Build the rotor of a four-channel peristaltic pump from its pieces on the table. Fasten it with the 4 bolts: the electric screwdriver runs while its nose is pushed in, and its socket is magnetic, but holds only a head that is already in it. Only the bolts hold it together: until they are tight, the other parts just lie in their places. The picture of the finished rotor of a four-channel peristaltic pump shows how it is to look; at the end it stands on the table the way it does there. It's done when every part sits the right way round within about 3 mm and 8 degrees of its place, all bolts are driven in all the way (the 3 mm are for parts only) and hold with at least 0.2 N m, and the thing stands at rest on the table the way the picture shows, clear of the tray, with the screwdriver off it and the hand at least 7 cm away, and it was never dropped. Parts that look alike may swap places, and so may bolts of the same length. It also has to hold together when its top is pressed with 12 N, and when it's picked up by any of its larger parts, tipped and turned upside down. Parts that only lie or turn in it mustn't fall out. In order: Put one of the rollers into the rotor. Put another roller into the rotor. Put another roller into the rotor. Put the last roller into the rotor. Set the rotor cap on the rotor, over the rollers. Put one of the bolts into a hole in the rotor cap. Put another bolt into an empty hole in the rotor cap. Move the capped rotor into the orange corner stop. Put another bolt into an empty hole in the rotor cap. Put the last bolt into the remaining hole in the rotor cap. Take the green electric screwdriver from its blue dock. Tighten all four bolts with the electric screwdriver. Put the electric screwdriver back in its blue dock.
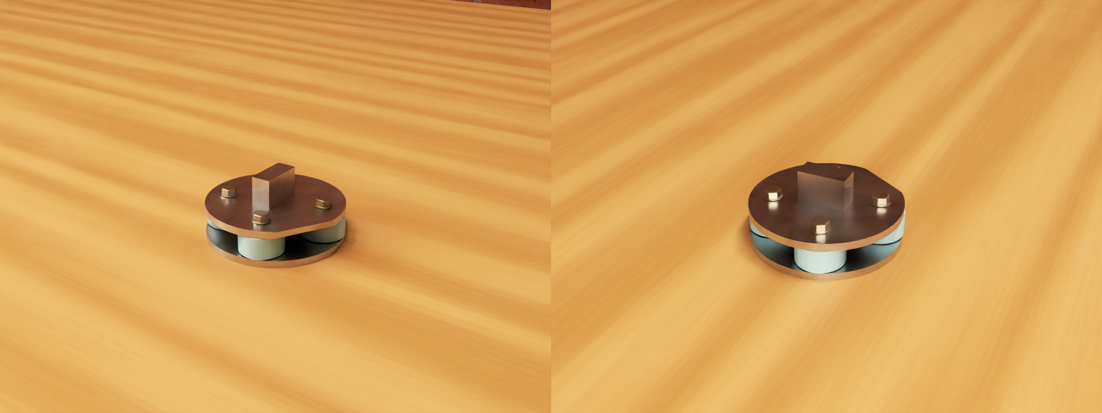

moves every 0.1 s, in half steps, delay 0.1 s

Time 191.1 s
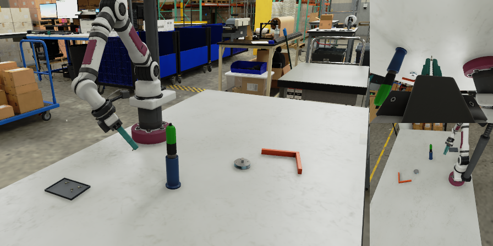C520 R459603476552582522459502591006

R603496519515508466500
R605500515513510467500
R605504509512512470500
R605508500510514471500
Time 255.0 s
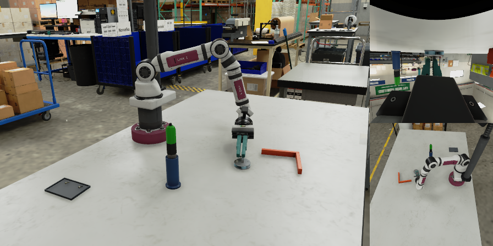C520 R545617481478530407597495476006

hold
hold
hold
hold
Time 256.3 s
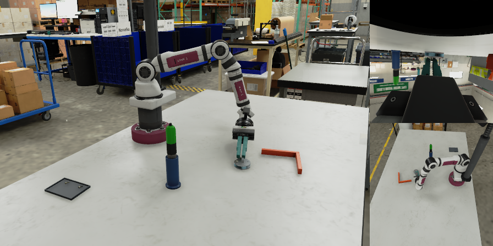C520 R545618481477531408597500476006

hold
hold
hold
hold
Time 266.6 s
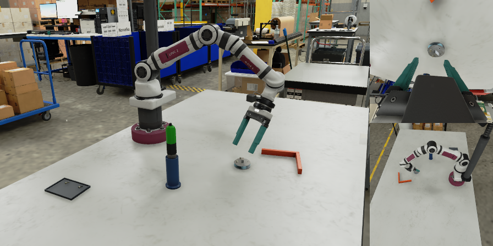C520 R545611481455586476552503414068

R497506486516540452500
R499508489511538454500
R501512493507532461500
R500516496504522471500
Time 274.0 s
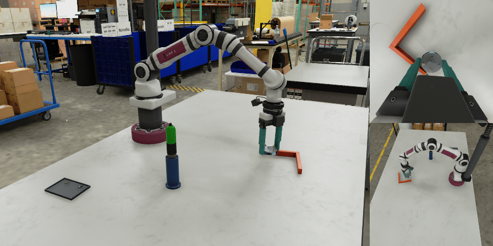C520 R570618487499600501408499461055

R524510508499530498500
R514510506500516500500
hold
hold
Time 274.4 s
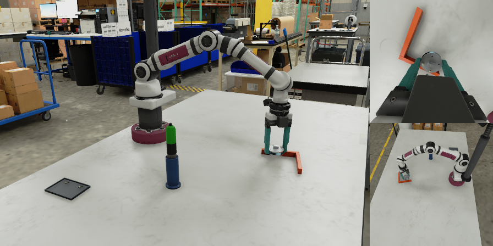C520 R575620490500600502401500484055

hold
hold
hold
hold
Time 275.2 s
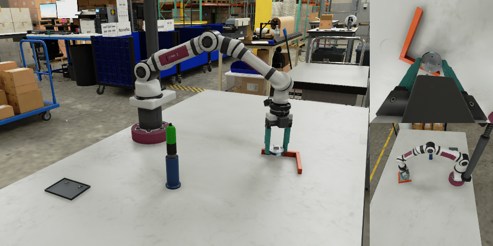C520 R576620490500600502401500484055

hold
hold
hold
hold
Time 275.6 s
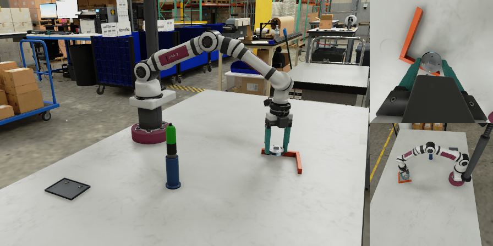C520 R576620490500600502401500484055

R502508499
R502526499
R500538500
R500532500
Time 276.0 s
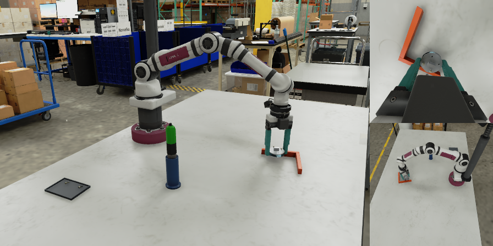C520 R576622489500600502401500484055

hold
hold
hold
hold
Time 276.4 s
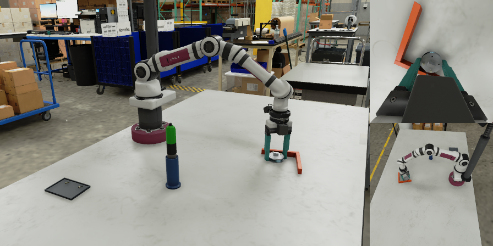C520 R576626489500600502401500484055

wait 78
R500502500500500500514
R500502500500500500506
hold
hold
R500496500
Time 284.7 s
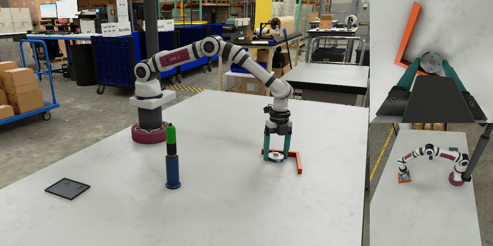C520 R576626489500600502401500484061

R500476500
R495454498500502500500
R470442497500516500500
R441442493500530500500
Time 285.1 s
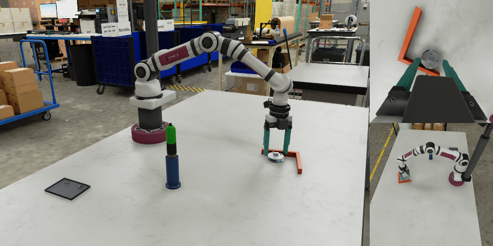C520 R574620489500600502401500486061

R415458490502542499500
R397476490503550501460
R390486489503556501460
R388492490504560503460
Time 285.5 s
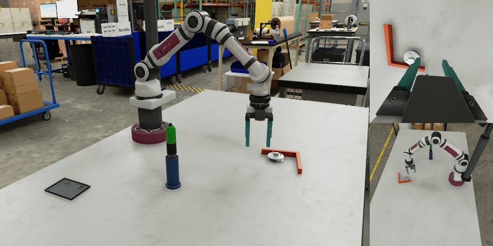C520 R556612488503600502402502519051

R391498491504564503466
R395500491502566504500
R399498489502566504500
R400496491504566505500
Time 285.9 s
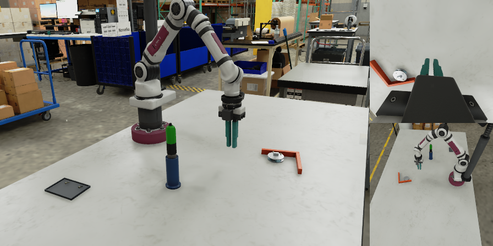C520 R533611486504600502422502562010

R402498490504566505500
R403500489504568503500
R403500489502568504500
R406500490503568505500
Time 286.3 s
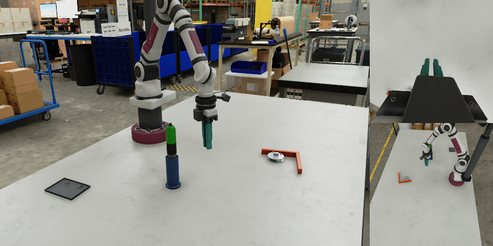C520 R513610484506600503461499592010

R407500488504568505500
R406500486504568505500
R410500484503566505500
R412500483503566505500
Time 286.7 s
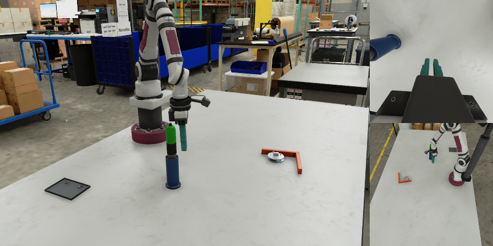C520 R494610482506600504510496599010

R412500481503566505500
R412500481504568505500
R410500480504568505500
R409500478504566507500
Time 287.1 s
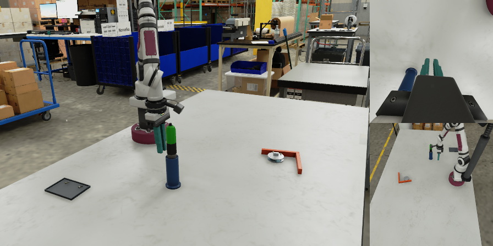C520 R475610477507600504557493582010

R410502475504566507500
R408502472504566507500
R407500470505568506500
R404500467505568506500
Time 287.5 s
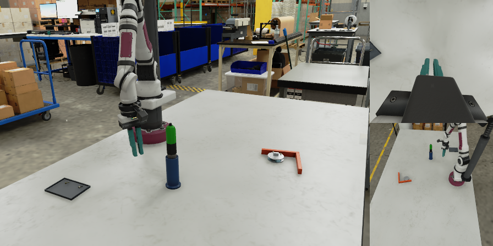C520 R456610472506600504589492545010

R399500467504566507500
R397500466504566507500
R397500466505564506500
R397500466505562506500
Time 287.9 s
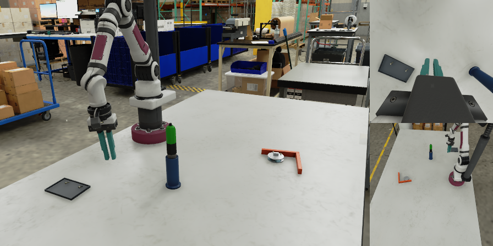C520 R435610464507600505600494497010

R397502466504558507500
R398504465504554507500
R406508468504546507500
R418514473504538507500
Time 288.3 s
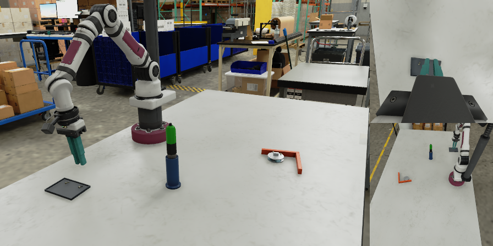C520 R413610456506600507590497456010

R444522481503526505500
R469528491499514503500
R487522497
hold
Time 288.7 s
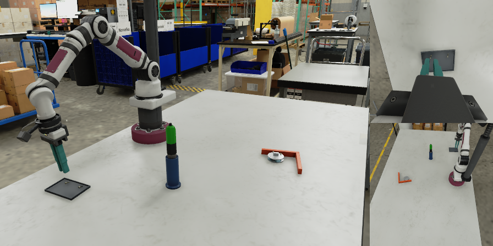C520 R403615453506600507581499442010

R499500498
hold
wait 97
R500502500
R499514498
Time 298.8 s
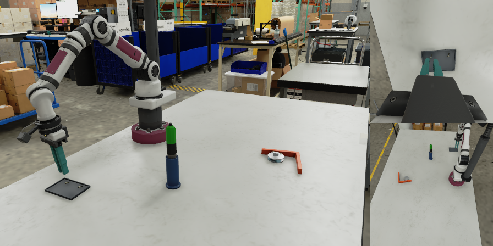C520 R403615453505600507581500442010

R496542495
R494560496
R496548497
R499522498
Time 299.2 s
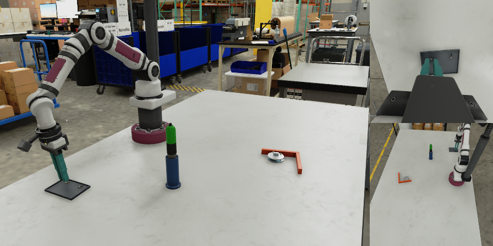C520 R402623452505600507582500442010

hold
hold
hold
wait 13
R500502500500502500490
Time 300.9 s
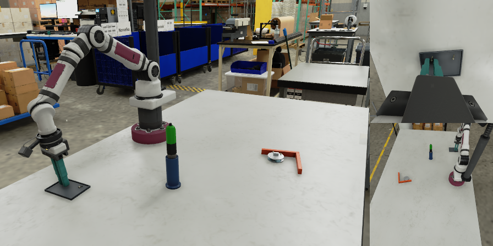C520 R402625452505600507581500442010

hold
R500502500500500500500
hold
hold
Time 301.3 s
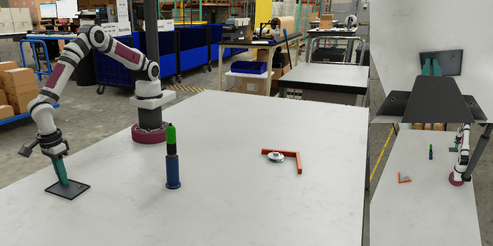C520 R402625452505600507581500442006

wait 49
R500500500
R503480501
R510456502500498500500
R535438503500488496500
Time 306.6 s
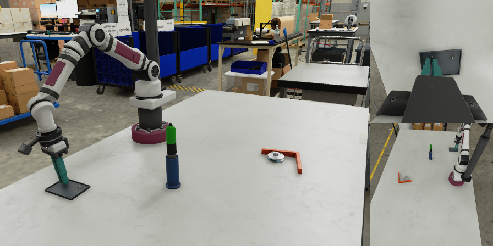C520 R402622452505600506581500442006

R561432506502476490500
R580438508500468487500
R591444509498464483500
R597448511499462480500
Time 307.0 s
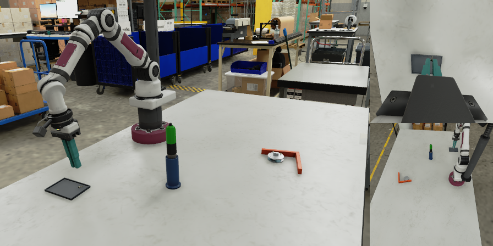C520 R416609454509599506590494458006

R597450512499460480500
R600452513498456479500
R602452512497454477500
R602452512495454476500
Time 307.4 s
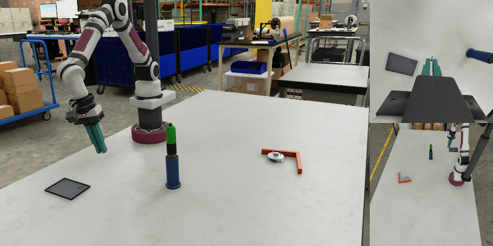C520 R437598456520598509598481488006

R602452512494452474500
R601452515494450474500
R602454517493448472500
R605458518492448470500
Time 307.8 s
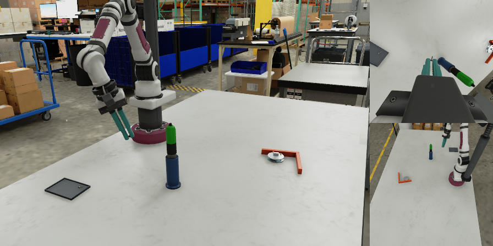C520 R459587460531594514591466524006

R607464519491448469500
R607470519489448468500
R606476517488448466500
R606484517487448464500
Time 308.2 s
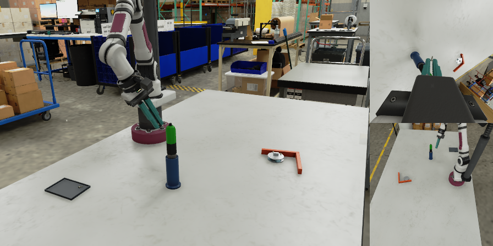C520 R482580464544587522566453559006

R608492516487450464500
R609502518486450462500
R609510518485450461500
R605520518485452461500
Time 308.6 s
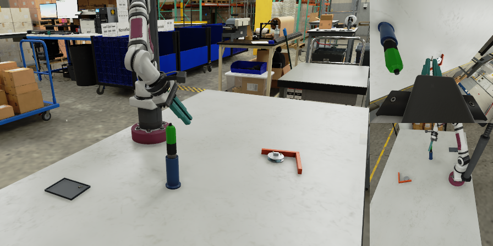C520 R505579469554577533525448582006

R600530518485454461500
R596536520484458459500
R596538520484460459500
R598538519484460459500
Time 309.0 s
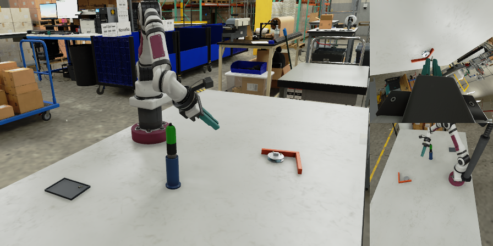C520 R526585473561565545482457588006

R599536516484462459500
R595538516484466459500
R593540517487470460500
R591544518488472461500
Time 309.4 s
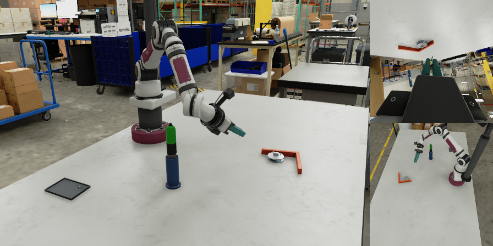C520 R546593477564552557447476581006

R589548519488474461500
R587550518489478463500
R583550519490480467500
R575554521490484471500
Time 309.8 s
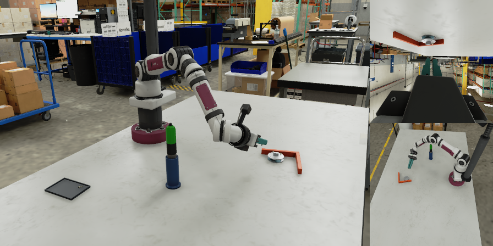C520 R565603481563540566428499569006

R563556520492488475500
R542548517497494484500
R523540515
R511524508
